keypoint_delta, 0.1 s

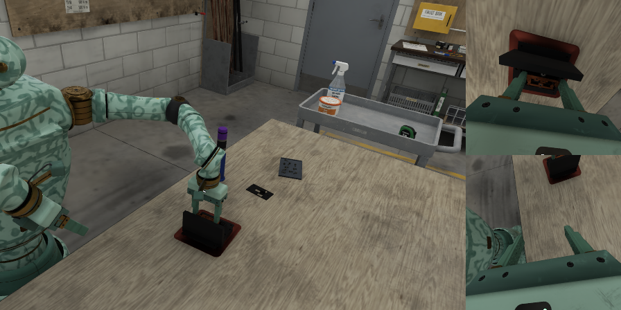R -322 555 602, 32 81 49, 85 -1 -53, 81. L -22 707 837, 0 100 1, -89 0 46, 65. Base. Camera 784, 4 50 86, 100 -9 0

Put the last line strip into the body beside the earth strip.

R500500500 L500502500503500498495500502
